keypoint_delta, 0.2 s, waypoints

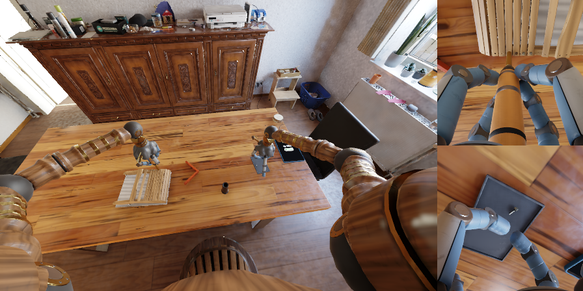R 313 956 618, 0 100 -1, 100 0 -6, 8, tips 0 -14 163, 146 0 157, 0 14 163, -144 0 160. L -406 813 507, -1 100 1, -67 0 -74, 20, tips 0 22 178, 21 -13 176, -9 -17 176, -17 8 175. Base. Camera 989, 0 79 61, 100 0 0

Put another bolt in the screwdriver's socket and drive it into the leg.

R501499499495500500504500499t500500500i501500500m500500500r498500498 L501501496512499511493499489t500488494i484518492m512511494r510490495
